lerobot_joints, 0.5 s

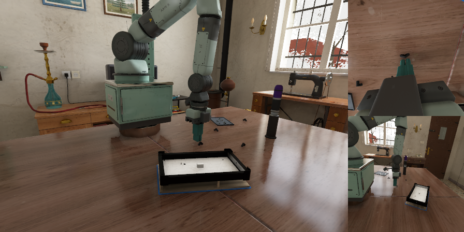R joints -31 52 2 134 15 -6 15, 264 141 25, 0 0 -100, 4 -100 0, 2. Camera 793 -322 307, -81 53 -27, 54 84 2
{"j1.pos": -30.7, "j2.pos": 52.2, "j3.pos": 2.2, "j4.pos": 133.9, "j5.pos": 15.1, "j6.pos": -6.1, "j7.pos": 14.5, "grip.pos": 2}

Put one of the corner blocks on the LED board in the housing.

{"j1.pos": -30.3, "j2.pos": 52.6, "j3.pos": 1.7, "j4.pos": 131.9, "j5.pos": 14.7, "j6.pos": -4.5, "j7.pos": 14.1, "grip.pos": 7}
